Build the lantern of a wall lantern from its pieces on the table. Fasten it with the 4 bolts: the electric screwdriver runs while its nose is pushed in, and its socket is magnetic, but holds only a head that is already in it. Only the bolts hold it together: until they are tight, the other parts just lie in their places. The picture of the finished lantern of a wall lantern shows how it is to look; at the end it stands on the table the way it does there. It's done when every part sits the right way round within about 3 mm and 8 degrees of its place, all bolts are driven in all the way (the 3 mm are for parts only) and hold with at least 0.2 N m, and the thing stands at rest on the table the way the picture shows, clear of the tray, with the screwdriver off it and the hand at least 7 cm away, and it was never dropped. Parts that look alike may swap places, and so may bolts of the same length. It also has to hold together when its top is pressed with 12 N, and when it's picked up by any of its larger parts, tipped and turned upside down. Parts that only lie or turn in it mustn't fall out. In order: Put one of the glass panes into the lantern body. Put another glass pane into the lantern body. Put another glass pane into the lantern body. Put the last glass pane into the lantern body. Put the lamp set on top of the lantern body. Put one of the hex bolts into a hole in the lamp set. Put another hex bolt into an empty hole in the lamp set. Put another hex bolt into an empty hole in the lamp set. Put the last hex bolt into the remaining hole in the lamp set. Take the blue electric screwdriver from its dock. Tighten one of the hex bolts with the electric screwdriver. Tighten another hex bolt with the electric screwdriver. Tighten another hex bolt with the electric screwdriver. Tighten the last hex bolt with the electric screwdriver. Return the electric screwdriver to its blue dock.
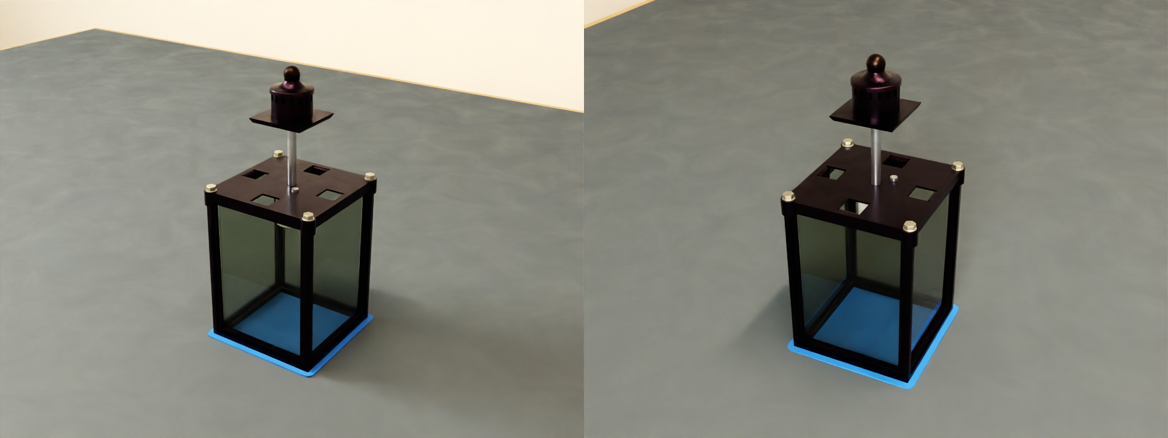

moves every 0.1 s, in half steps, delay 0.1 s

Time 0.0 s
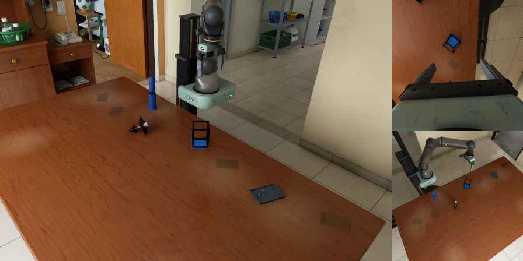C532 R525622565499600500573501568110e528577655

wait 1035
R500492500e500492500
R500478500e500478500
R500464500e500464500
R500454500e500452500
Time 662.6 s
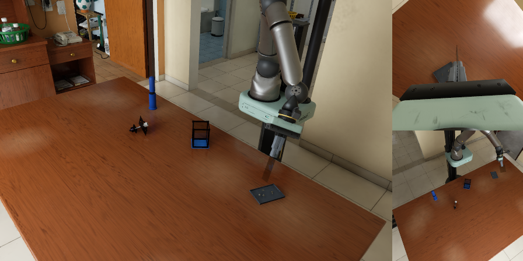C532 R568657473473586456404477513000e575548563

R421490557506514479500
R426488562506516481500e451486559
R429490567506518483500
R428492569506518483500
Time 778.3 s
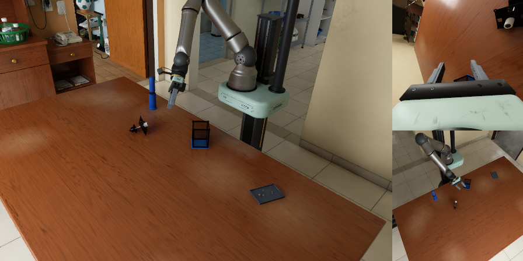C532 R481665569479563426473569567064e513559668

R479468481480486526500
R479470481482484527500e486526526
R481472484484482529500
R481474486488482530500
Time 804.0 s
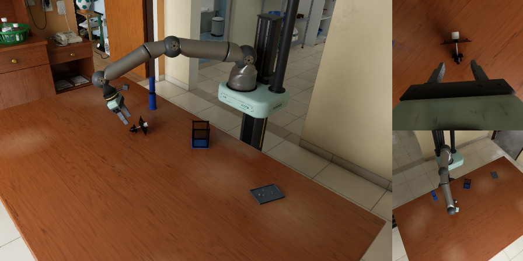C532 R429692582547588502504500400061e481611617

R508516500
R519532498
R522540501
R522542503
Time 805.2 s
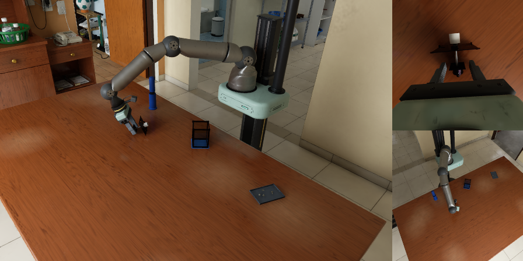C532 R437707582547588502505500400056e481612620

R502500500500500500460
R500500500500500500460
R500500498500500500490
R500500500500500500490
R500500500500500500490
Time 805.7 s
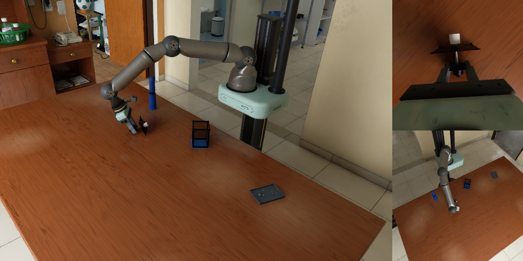C532 R437707582547588502505500400035e481612620

hold
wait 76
R500486500
R500466500
R502448498498496498500
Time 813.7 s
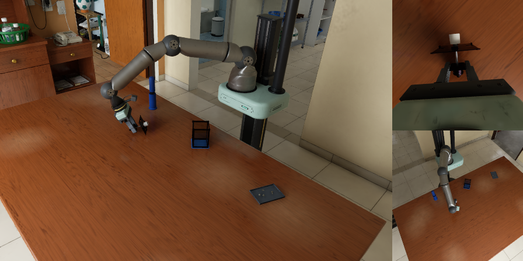C532 R437702582547588502505500400035e481609620

R507438497495490495500
R513438497489482492500
R519444496486476489500
R522452494482472488500
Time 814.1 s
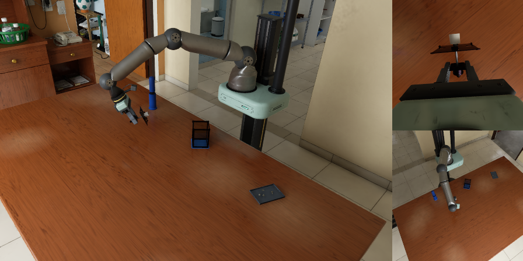C532 R440691581551586502517492402035e483602621

R522456494482470488500
R522458494482472488500
R524462493480472488500
R527464496480472488500
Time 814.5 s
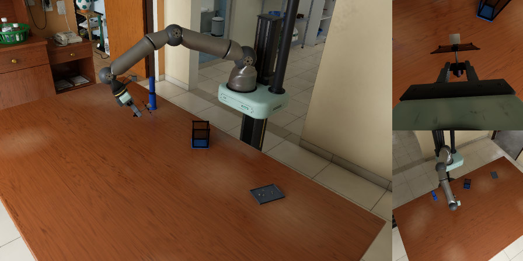C532 R446680579559581502540474412035e483599623

R527464496480472488500
R530466494480474488500
R530470492480474488500
R533470490478474487500
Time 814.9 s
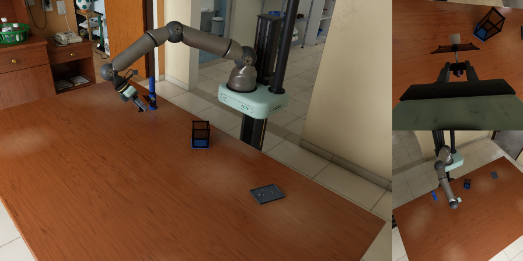C532 R453673578565576503553457427035e484596626

R533470490478476487500e501494516
R533472489476476487500
R533474489476476489500
R537476489476476489500
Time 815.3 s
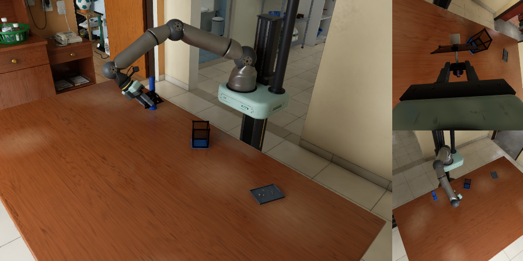C532 R460668576571571502560442445035e484594629

R539476492476476489500
R537478491476478487500
R537480489474478486500
R537482489474478488500
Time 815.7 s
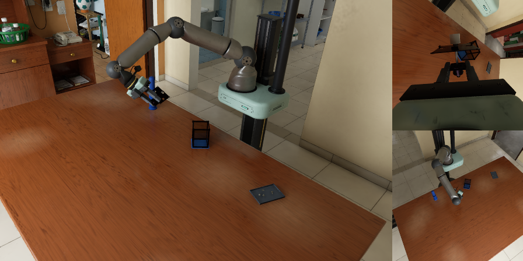C532 R470662573577564503562426472035e485593632

R537484489474480488500
R537484489474480488500
R537486489472480488500
R539486490472480486500
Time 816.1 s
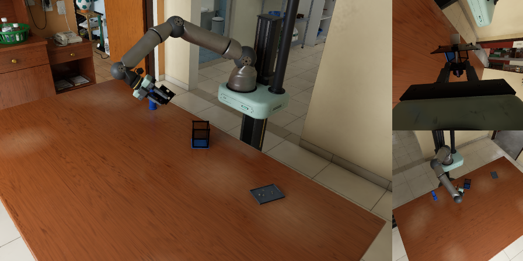C532 R477659571581558502558419495035e484593634

R539488490472482486500
R537488489472482488500e494514517
R537490489472482488500
R539492490470484488500
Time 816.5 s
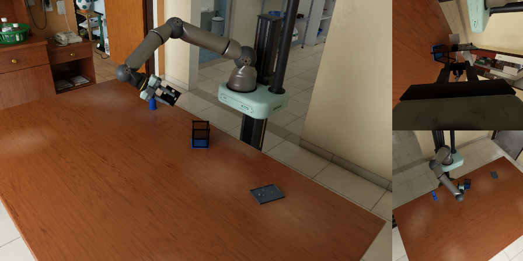C532 R487656569587549503548415524035e483596638

R539492490470486488500
R539492492470486490500
R537494489470486488500
R535496489470486488500
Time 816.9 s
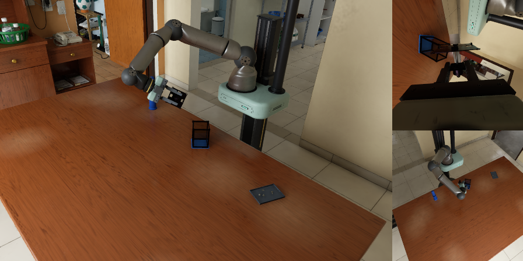C532 R495654567591542502536420548035e482599641

R535496491470486488500
R533496490470488490500
R531500488468488489500
R531500490468488487500
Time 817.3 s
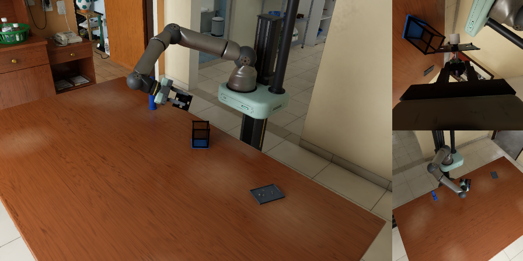C532 R502654565593536502525430567035e480605643

R532500492468490487500e491542512
R532500492468490487500
R528500492468492487500
R526502491468492489500
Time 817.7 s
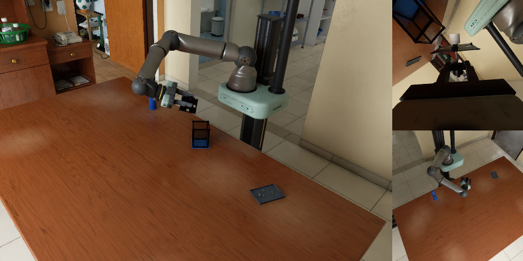C532 R509654563597526501512450586035e479614645

R526502495468492489500
R526502493468494487500
R524504493466494487500
R522504494466494489500
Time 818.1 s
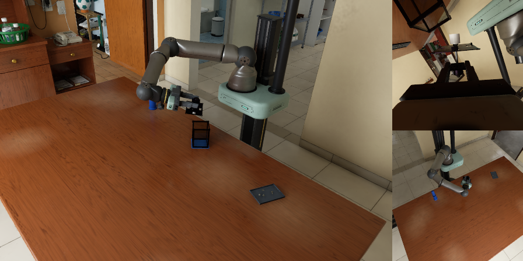C532 R514655562598518501504470595035e478624646

R520506494468496489500
R519508496468496489500
R519512496468496487500
R513520497477498491500
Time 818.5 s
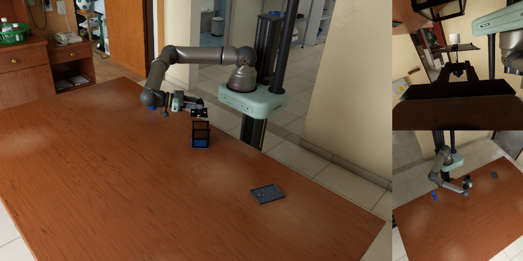C532 R518657562600509501499495600035e478634646

R505530497489498496500
R502524498
hold
hold
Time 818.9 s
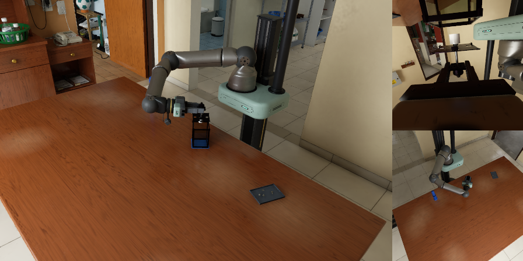C532 R519661561600507502498500600035e478639646

hold
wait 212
R500502500
R500510500
R500520502e502516502
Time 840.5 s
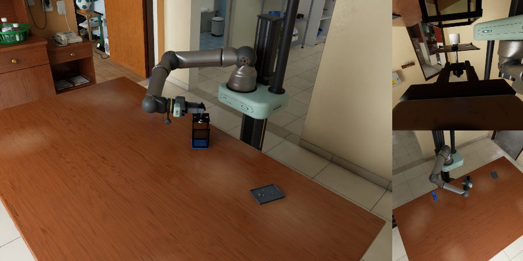C532 R519662561600507501498500600035e478639646

R502526502500502502500
R502528500
R502526500
R502522500
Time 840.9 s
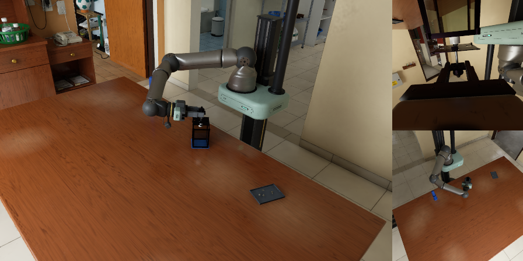C532 R519668561600508501499500600035e479642646

R502514500
hold
hold
hold
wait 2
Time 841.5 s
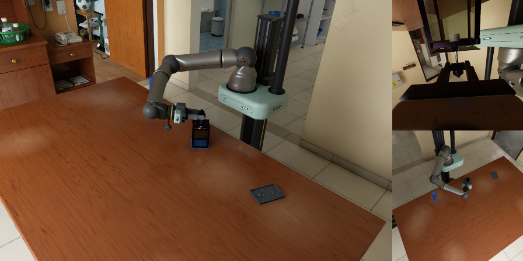C532 R520670561600508501499500600035e479643646

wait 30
R498502500
R500506500
R500510500e502514500
R500510500
R500500500e500494500
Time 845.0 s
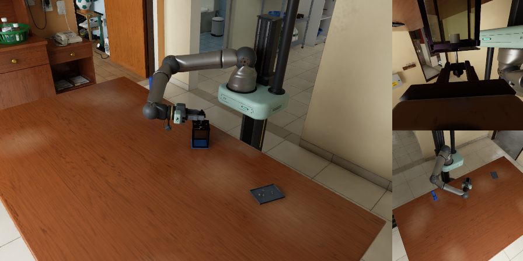C532 R519671561600509501499501600035e479645646

hold
hold
hold
hold
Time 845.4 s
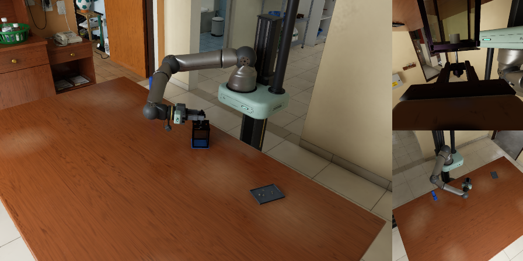C532 R520671561600508501499500600035e479644646

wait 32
R500496500
R500494500
R500494500
hold
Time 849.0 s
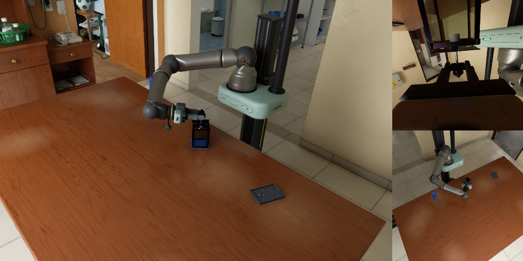C532 R520670561600508501499500600035e479643646

hold
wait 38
R500502500
R500508500
R500512500
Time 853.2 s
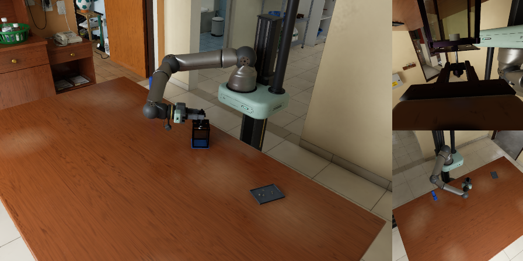C532 R519671561600508501499501600035e479643646

R500512500
R500508500
R500500500
hold
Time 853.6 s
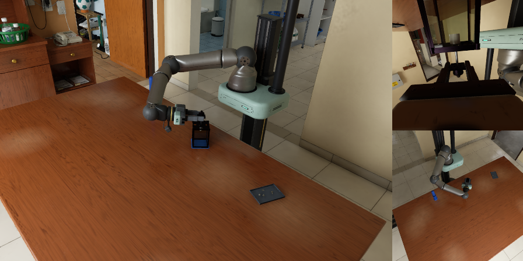C532 R519672561600508501499500600035e479644645

hold
hold
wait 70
R500500500500500500523
hold
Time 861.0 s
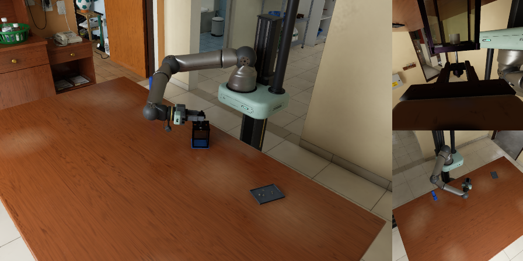C532 R519672561600508501499500600050e479644645

hold
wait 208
R498500500
R482498500
R463496500
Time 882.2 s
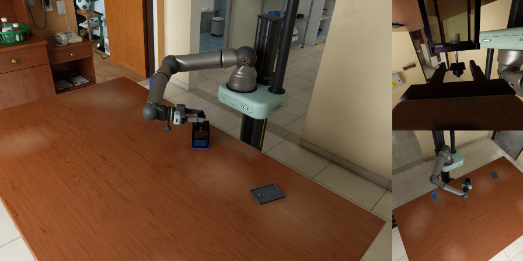C532 R517671561600508501499500600058e479644645

R447488499
R443472498
R462442498
R488420499
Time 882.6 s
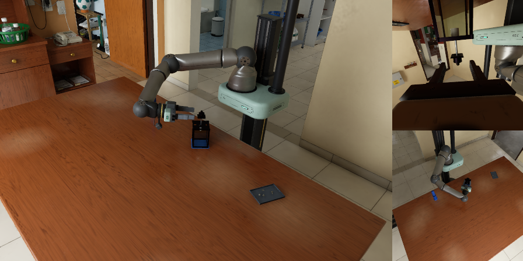C532 R507664561600508500500501600058e478639643

R500430502
R500452500
R500476500
hold
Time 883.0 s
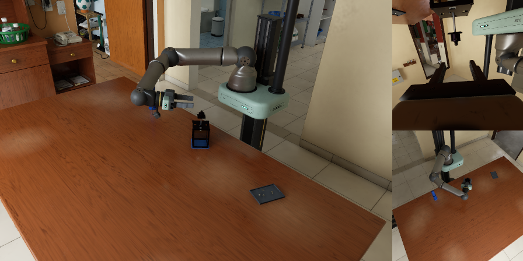C532 R507653561600508501499500600058e478633644

R500500500
hold
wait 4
B500502500
B500508500
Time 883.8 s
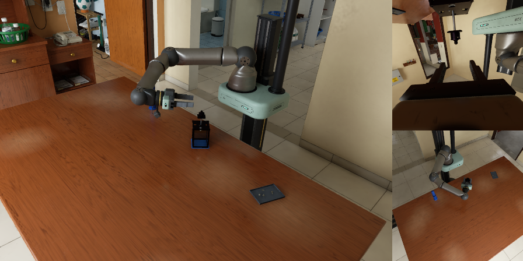C532 R507653561600508501499500600058e478633644

B500517500
B500527501
B499536501
B499544500
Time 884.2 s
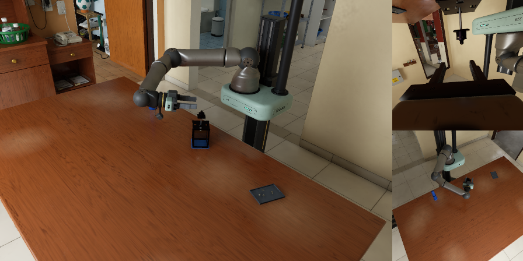C532 R513653555600508501499500600058e485633636

B500550500
B500556501
B499561501
B499564501
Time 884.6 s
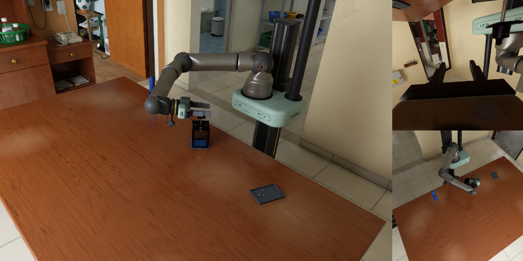C532 R532653535600508501499500600058e502633617

B500566501
B500567501
B499567501
B499565501
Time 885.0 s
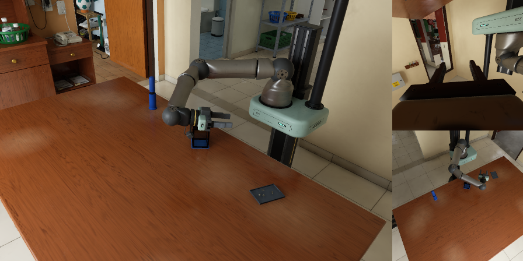C532 R550653515600508501499500600058e522633595

B500562501
B500557501
B500551501
B500545501
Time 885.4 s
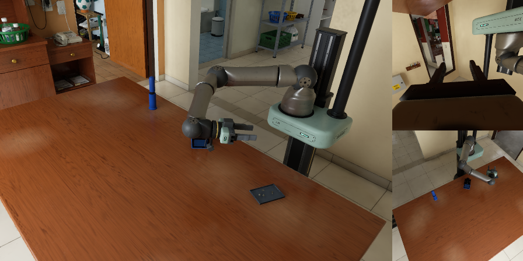C532 R568653495600508502498500600058e540633576

B500537501
B500528500
B500519500
B500510500
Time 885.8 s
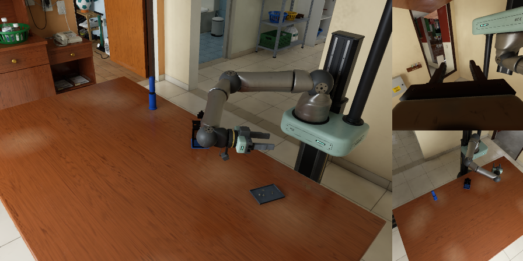C532 R579653484600508502498500600058e549633566

hold
hold
hold
hold
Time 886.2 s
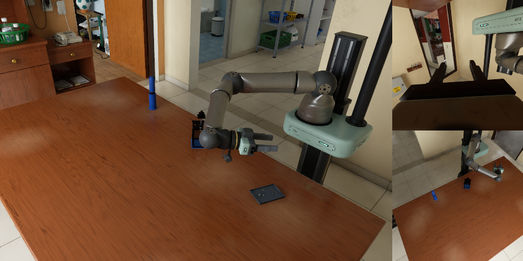C532 R580653483600508502498500600058e549633565

hold
hold
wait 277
R500502500506500501462
R498504498517498506500
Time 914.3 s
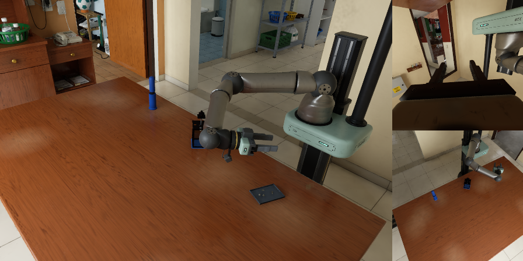C532 R579653483600509502498497600040e549632565

R498508498527494508500
R498510498533494509500
R498510498532496511500
R499510496532494511500
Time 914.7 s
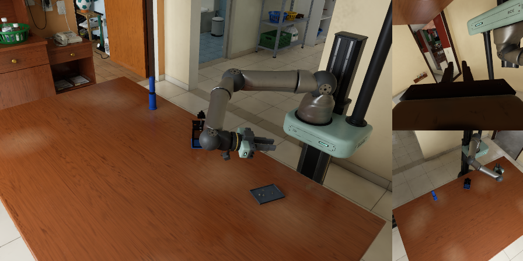C532 R579655482599514508496476597020e549626560

R497510495534494511500
R497510495532496513500
R499510496532498513500
R499510496532498513500
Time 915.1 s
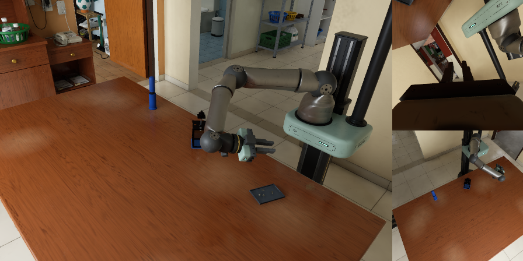C532 R579657481596521516497448586020e550620553

R497512495532496515500
R497512495532496515500
R497512493532498515500
R497512495531500517500
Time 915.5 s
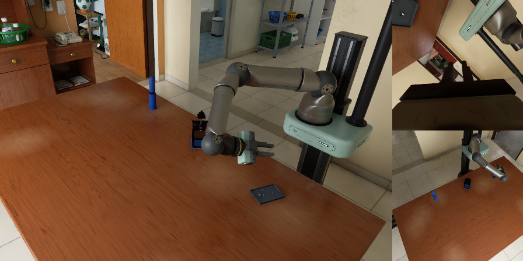C532 R578660480594526523501431573020e551615546

R495512493531500517500
R495512493531500517500
R495514493531500517500
R495514493531500519500e509492469
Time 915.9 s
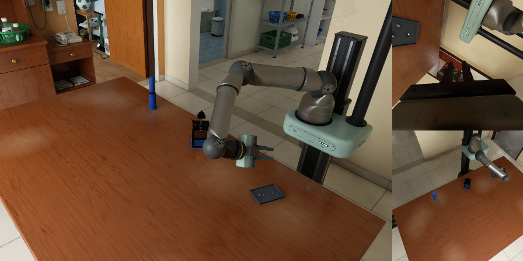C532 R577663478590532531513415551020e553611539

R496514491529500518500
R493514492529502518500
R493514492529502518500
R495514493528502520500
